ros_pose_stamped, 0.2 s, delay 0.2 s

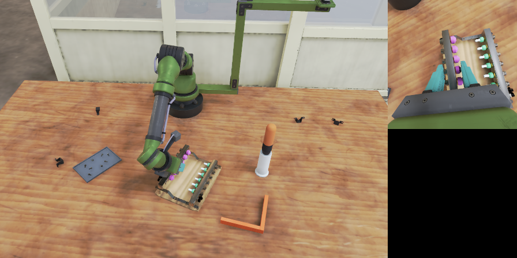R 398 3 59, -57 23 -79, 38 92 0, 40. Camera 1109 109 884, -74 -4 -68, -6 100 0
pose: {position: {x: 0.3975, y: 0.0031, z: 0.0592}, orientation: {x: -0.184, y: -0.928, z: -0.063, w: 0.317}}
gripper: {position: 0.0405}

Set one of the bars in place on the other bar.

pose: {position: {x: 0.3973, y: 0.0041, z: 0.0531}, orientation: {x: -0.183, y: -0.928, z: -0.063, w: 0.317}}
gripper: {position: 0.0282}
